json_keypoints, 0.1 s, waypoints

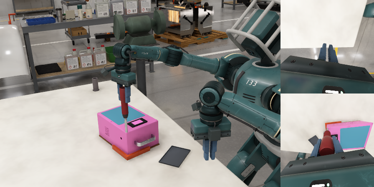R 603 -129 295, 3 2 -100, 50 -87 0, 34. L 420 341 267, 0 -1 -100, -100 9 0, 9. Base. Camera 792 1140 833, -19 -91 -38, -97 22 -5
{"right": {"points": [599.9, -131.1, 415.2, 589.9, -105.2, 295.4, 616.9, -151.9, 295.2]}, "left": {"points": [419.7, 341.4, 386.6, 405.9, 342.0, 266.6, 434.4, 339.3, 266.7]}, "base": [0.0, 0.0, 0.000]}

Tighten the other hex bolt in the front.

{"right": {"points": [599.3, -130.9, 412.1, 598.3, -119.9, 292.2, 608.6, -137.4, 292.2]}, "left": {"points": [420.1, 341.0, 386.1, 405.9, 341.6, 266.1, 435.1, 338.9, 266.2]}, "base": [-0.2, 0.2, 0.000]}
